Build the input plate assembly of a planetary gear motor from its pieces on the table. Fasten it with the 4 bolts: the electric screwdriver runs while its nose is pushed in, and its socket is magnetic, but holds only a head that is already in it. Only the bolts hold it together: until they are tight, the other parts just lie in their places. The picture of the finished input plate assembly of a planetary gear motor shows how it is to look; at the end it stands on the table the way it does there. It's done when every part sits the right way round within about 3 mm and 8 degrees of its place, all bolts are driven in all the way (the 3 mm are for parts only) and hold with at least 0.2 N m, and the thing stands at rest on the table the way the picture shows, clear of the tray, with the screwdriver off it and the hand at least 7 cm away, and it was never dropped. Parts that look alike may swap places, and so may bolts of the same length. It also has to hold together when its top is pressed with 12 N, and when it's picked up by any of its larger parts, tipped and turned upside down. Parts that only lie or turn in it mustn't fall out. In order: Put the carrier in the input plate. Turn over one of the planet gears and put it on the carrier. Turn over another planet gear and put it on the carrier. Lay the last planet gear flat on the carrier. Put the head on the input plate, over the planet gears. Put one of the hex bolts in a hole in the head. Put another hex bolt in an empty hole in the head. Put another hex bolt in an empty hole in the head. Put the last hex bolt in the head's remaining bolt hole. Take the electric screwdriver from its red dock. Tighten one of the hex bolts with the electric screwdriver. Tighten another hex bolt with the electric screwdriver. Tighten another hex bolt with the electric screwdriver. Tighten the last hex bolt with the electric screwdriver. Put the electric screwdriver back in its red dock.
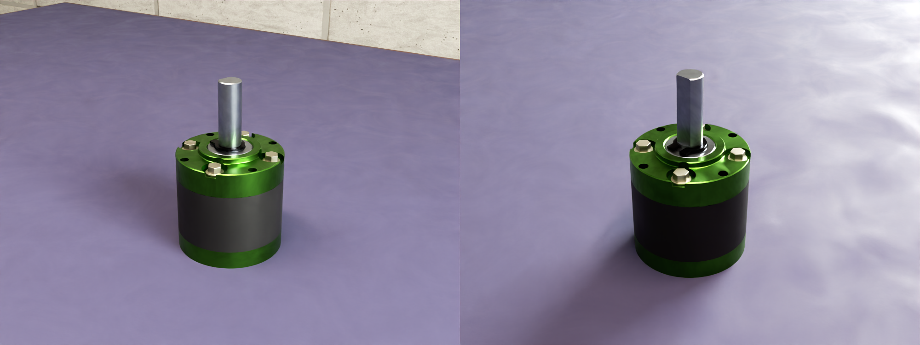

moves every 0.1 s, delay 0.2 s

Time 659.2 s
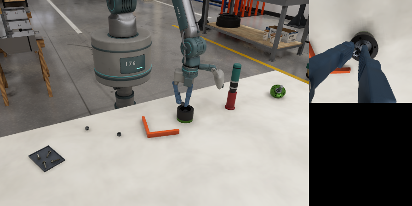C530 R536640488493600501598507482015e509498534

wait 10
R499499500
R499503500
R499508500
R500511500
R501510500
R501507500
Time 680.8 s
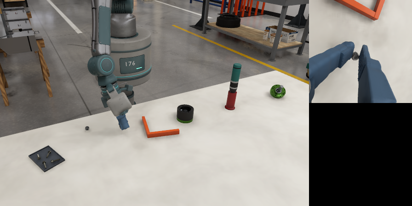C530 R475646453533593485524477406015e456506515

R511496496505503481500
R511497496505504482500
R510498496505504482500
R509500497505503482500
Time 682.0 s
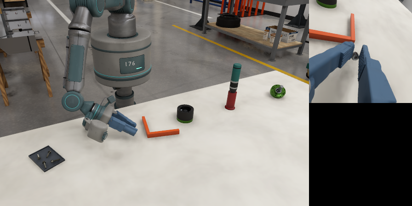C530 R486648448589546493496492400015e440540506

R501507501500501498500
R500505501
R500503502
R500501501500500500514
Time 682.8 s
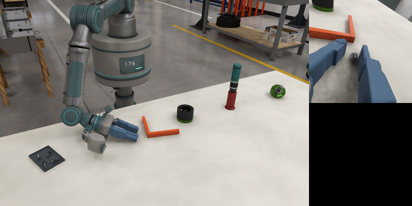C530 R487654448594534493493497400029e438553506

R501498501
R501498500
R501497500
R500495500
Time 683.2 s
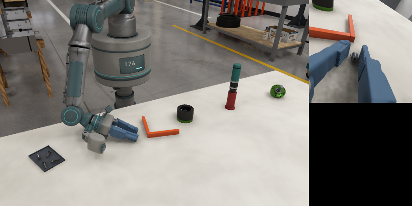C530 R487654447593535493493497400023e438553506

hold
hold
hold
hold
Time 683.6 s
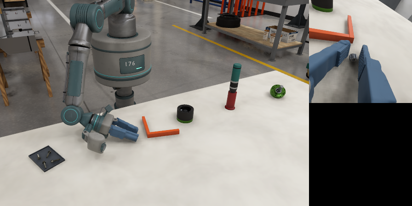C530 R487653447593535493493496400023e438552506

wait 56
R500495501500499501500
R501491501501498505500
R501488501502497510500
R500489502503497515500
R499491502503496518507
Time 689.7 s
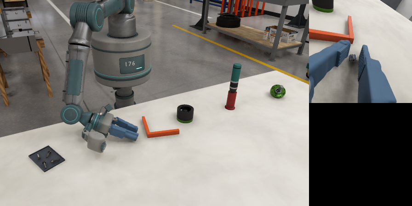C530 R487651447593537494495497400023e439550506

R499493502502495519500
R498494502501496519500
R498493503501496519500
R498492503500497519500
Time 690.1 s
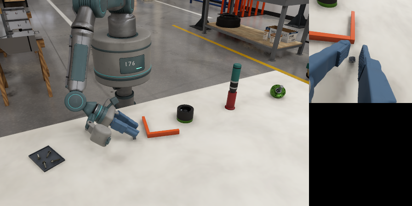C530 R487648447582557501500501400023e444537506

R498493502498497520500
R498493501497497519500
R498493500497497519500
R497493500496497519500
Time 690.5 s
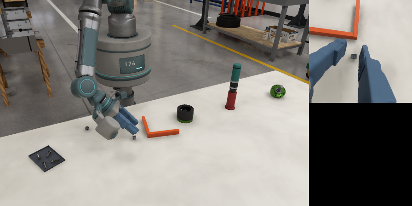C530 R485646448564577504504502400030e450524508

R498492500494497519500
R499492500493497518500
R501494500492496518500
R501500500491496517500
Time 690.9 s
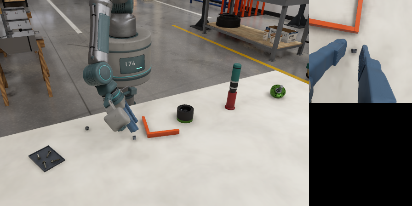C530 R484644447542591501508498400030e459514511

R500506500490496516500
R498511500488496515500
R498514499486495514500
R500515499488495511500
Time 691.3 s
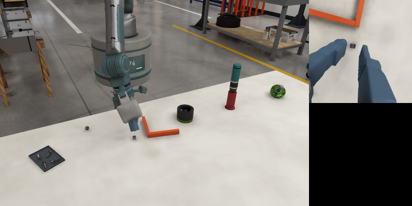C530 R484644447520598492515489402030e467508514

R501515500
R500512500
hold
hold
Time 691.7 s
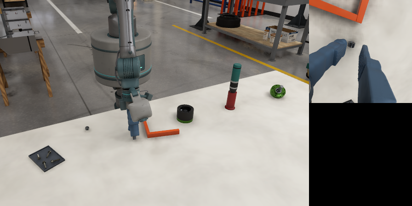C530 R484650446506597478523477405030e473509514

hold
hold
hold
hold
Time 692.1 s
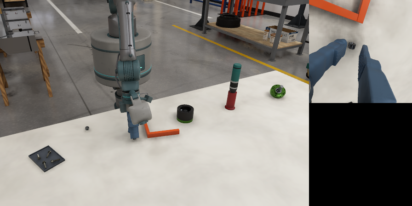C530 R484652446506597478523477405030e473510513

hold
hold
R501499502499500500500
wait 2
R500498501
R501499502500500500490
R505501506
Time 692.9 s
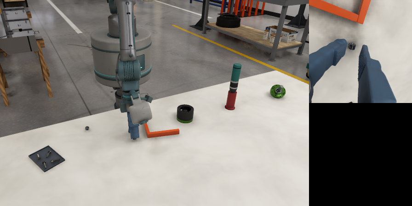C530 R484652446506597477523477406030e473510513

R508504508
R507507507500501501500
R504509505
R502509503
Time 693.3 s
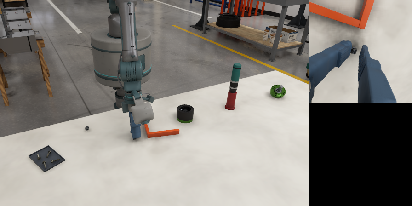C530 R486653448506597478523477405020e474510513

R501506501
R500504501
R500502501
hold
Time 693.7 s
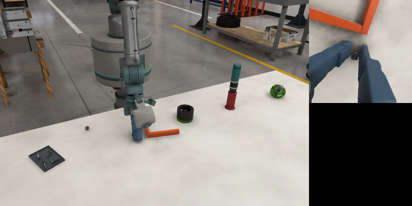C530 R487657448505597478522477405020e476513513

R500500501
R500500501500500500491
hold
hold
hold
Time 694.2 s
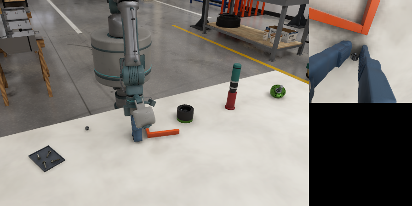C530 R487657448505597478522477405020e476513512

hold
hold
R500500501500500500495
hold
R500498501
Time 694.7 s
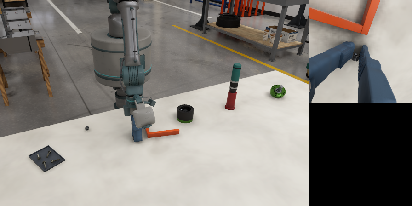C530 R487657448505597478522477405014e476513512

R500496502
R500493502
R500491502
R500490501
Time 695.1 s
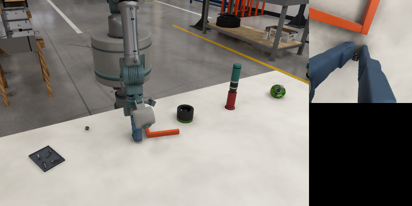C530 R487657448505597478522477405014e476513512

R501492500
hold
R501498501
hold
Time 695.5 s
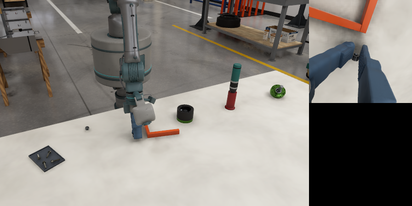C530 R487654448505597478522477405014e475511513

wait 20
R499497500500501499500
R498493496502503497500
R496491493505506495500
R496493492508508491500
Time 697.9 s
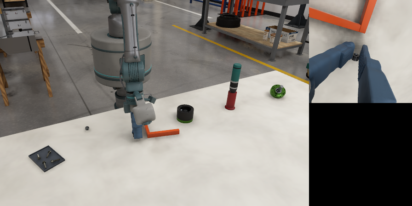C530 R487654448505597478522477405014e475511513

R497497493509509487500
R498498492509509484500
R499498493508508483500
R500498494507507482500
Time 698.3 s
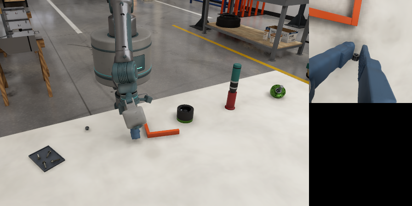C530 R485652445515598486509485402014e470513512

R500498494505507481500
R500498494504506481500
R499498495503506481500
R500498494501506481500
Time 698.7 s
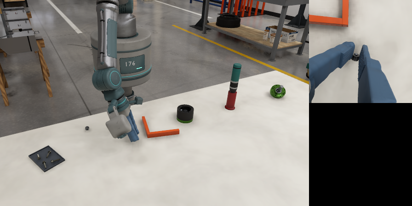C530 R485652441537592493496494400014e461520509

R500498494500506480500
R500498494499506480500
R499497494499506480500
R499497494498506481500
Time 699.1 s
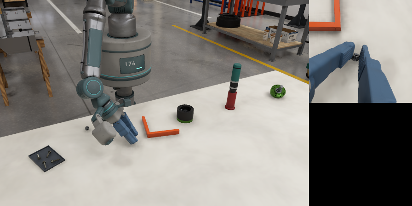C530 R485651439560580491487499401014e451528507

R498498493496506481500
R499498493495507481500
R498498493494507481500
R498498491493507482500
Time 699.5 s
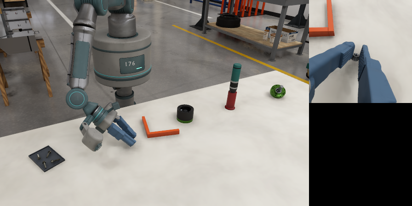C530 R484651435578561483479500402014e444538506

R498500491492507484500
R498505494
R499507497498502496500
R500505499
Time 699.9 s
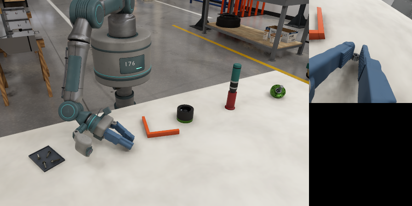C530 R483651431588538471469497405014e438550506

R501503501
R500501501
R500502501500500501515
R500502501500500501509
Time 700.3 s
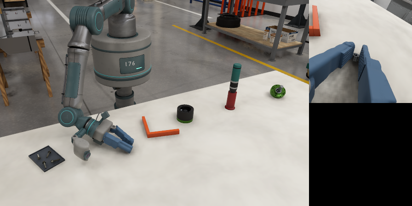C530 R482653430589534468468497405014e438555506

hold
hold
R501500501
hold
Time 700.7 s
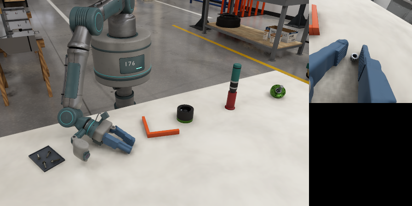C530 R482654430589534469468497405025e438555506

hold
R501499500
hold
R500497499
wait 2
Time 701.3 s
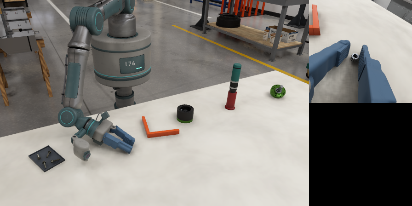C530 R482654430589534469468497405023e438555506

hold
R500497501
hold
hold
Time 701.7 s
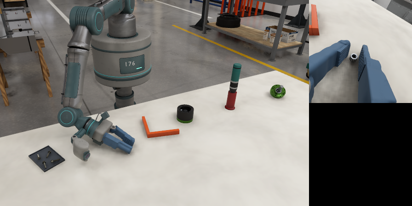C530 R482654430588535468468497405023e438555506

hold
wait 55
R501496502500500502500
R500490502501501505500
R499486501502501510500
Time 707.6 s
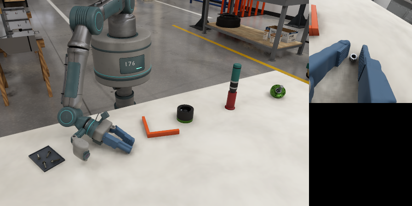C530 R482653430588535468468497405023e438555506

R498486501503501515500
R499488501504502519507
R499489502504502520500
R499490502505502520500
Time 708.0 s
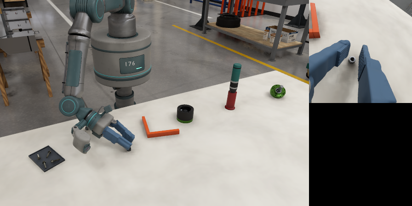C530 R481649430581549468467495406023e440543506

R497491502505501519500
R498491502505501519500
R497491502504502520500
R498491502504502520500
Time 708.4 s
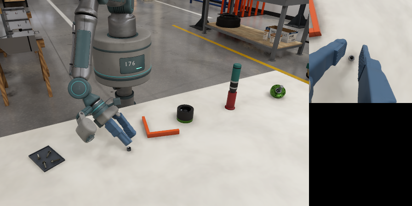C530 R481646430564571471466492406030e446527508

R497492502504502519500
R496494503504502519500
R495497504504502518500
R495500505504501517500
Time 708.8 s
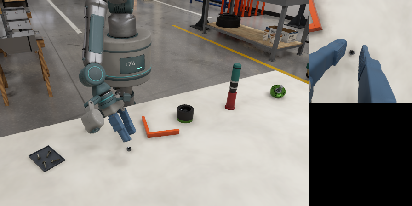C530 R479643430543587474465489407030e454516510

R495504504504501516500
R497506503504502516500
R497508503503502516500
R498509503503502515500
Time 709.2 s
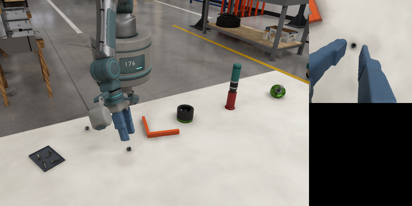C530 R477644431521595479467487407030e461513511

R497511503504502516500
R497511502503501514500
R498513502502501509500
R498511503
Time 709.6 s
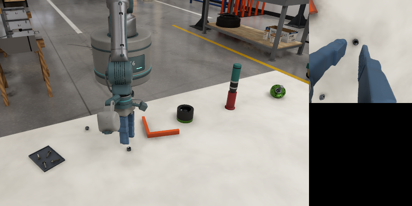C530 R476648432500599484467485407030e469516510

R499506502500500501500
hold
hold
hold
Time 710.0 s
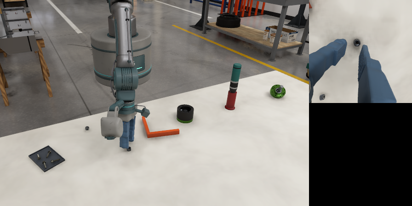C530 R476652432495599485468484407030e471520509

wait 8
R502499500500500500490
R507501499
R509504498
R506507499
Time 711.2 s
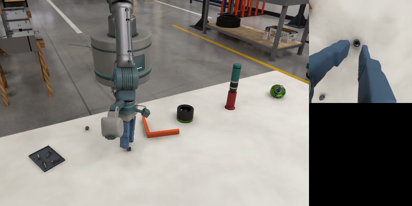C530 R476652432495599485468484407020e472521509

R502508500
R500507501
R500505501
R500504501
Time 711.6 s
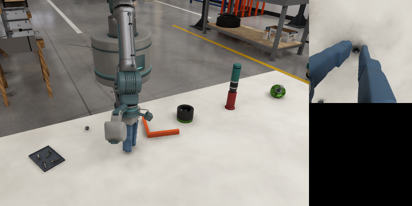C530 R478656431495599485468484407020e473524508

R501503501
hold
hold
hold
